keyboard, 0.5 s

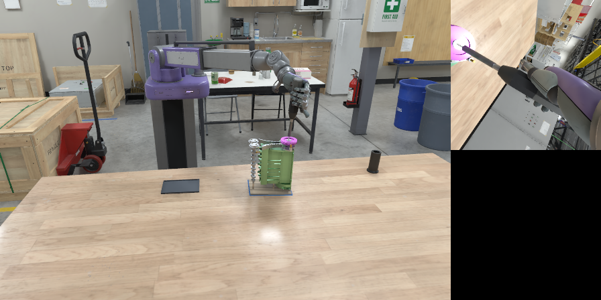R 220 311 1005, -38 43 -82, 93 18 -34, 0, tips 65 96 79, 21 43 88, 5 35 81, -11 32 76, -28 39 73. Base. Camera 659, -1 42 91, 100 1 0

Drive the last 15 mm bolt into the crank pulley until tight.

> d1 s3 middle 0 -1 -1
